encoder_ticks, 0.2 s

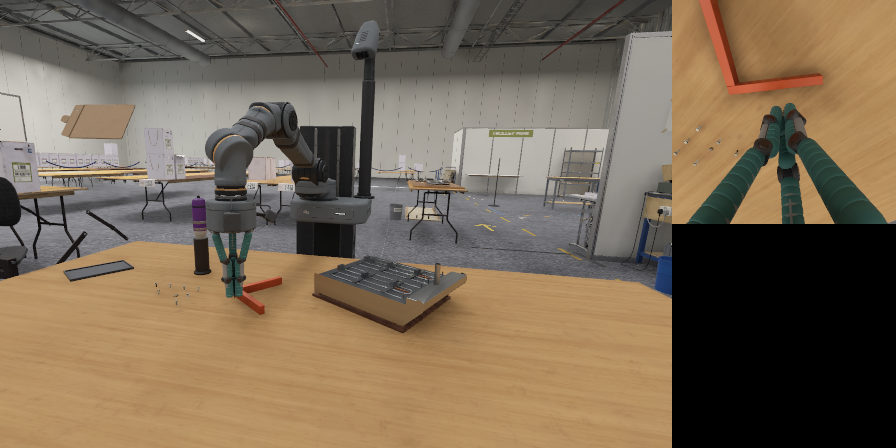R joints -2 7 53 67 -19 69 -23, 692 -33 805, 2 1 -100, 2 100 1, 6. Torso joints 667. Base. Camera 1297 303 1086, -97 -18 -19, -19 98 2
2022,2129,2656,2808,1836,2831,1786,6,667,0,0,2048

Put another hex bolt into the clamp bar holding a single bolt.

1980,2115,2630,2839,1838,2827,1842,0,667,0,0,2048
